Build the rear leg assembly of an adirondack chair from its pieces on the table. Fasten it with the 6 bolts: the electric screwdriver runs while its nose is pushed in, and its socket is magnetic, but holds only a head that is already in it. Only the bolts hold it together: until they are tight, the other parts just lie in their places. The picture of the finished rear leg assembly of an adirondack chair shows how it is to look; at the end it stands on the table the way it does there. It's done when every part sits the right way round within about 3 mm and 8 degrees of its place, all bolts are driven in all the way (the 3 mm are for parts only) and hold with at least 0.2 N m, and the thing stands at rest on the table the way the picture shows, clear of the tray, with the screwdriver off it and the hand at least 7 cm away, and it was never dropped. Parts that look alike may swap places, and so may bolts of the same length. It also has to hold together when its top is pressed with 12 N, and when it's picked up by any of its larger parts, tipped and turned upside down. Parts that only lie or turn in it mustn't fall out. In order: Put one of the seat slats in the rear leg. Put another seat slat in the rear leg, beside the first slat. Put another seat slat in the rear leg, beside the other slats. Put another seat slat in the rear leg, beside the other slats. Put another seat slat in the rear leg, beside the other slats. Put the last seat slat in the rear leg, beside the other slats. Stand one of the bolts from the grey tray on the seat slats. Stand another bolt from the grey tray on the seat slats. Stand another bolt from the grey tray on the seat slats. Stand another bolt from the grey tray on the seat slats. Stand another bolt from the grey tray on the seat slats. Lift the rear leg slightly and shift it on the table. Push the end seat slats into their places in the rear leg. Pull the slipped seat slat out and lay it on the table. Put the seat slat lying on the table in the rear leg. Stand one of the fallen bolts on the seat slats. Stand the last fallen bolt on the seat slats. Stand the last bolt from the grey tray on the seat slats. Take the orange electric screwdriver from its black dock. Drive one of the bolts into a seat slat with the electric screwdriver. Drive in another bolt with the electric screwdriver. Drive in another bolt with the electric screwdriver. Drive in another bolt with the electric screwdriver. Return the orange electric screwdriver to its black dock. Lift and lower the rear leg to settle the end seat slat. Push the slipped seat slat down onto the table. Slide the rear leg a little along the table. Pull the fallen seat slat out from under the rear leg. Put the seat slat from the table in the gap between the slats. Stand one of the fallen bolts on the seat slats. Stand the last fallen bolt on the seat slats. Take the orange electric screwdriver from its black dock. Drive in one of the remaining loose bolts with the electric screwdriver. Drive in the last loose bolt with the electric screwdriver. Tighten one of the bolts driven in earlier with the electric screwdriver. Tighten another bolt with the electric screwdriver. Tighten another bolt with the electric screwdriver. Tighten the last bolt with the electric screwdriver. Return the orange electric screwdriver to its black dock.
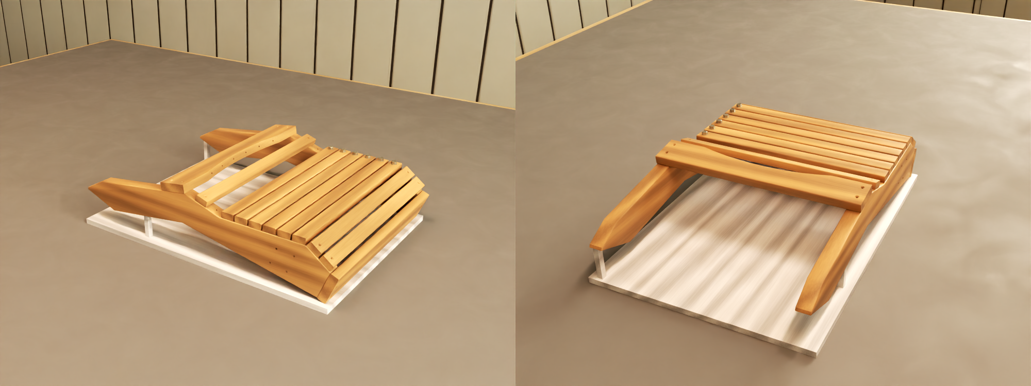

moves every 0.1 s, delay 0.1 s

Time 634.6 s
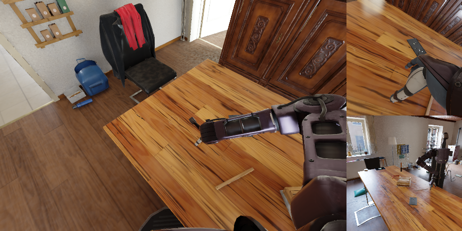C554 R535652329471595506579521558053t512495604i512583605m506536562r492534556l482533550e585569299 E496553

B500501515
hold
hold
hold
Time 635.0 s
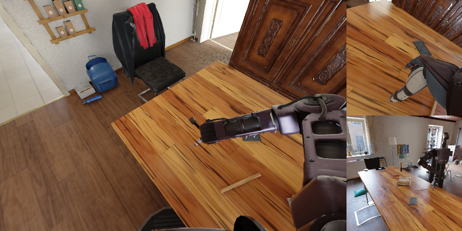C554 R535652329471595506579521558053t512495604i512583605m506536562r492534556l482533550e585569300 E496553

hold
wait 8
E498500
E486500
E468500
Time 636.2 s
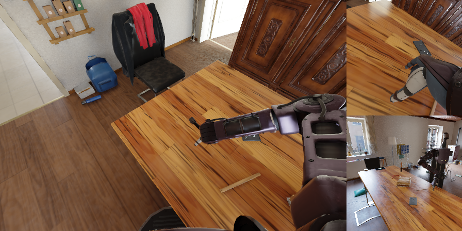C554 R535652329471595506578521559053t512495604i512583605m506536562r492534556l482533550e584569300 E496553

E457500
E463500
hold
hold
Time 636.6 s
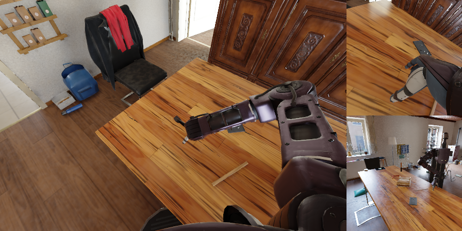C554 R520652333470595501569521570053t512495604i512583605m506536562r492534556l482533550e573569311 E487553

hold
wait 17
R500500499500499499500
R501501498499497498500
R502502496498494496500
